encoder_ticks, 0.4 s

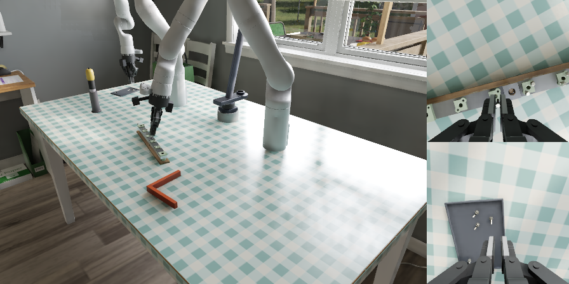R joints -49 35 44 119 -37 43 -53, 131 -688 841, 2 4 -100, -17 98 4, 8. L joints 48 32 9 116 -5 18 -8, 420 29 842, 23 -13 -96, -48 -88 0, 5. Camera 981 1032 1339, -59 -68 -44, -76 65 -1
1489,2443,2545,3400,1631,2542,1440,8,2599,2407,2151,3370,1991,2249,1955,5

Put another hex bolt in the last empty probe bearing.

1476,2470,2502,3419,1588,2468,1489,9,2602,2407,2152,3371,1991,2247,1952,0
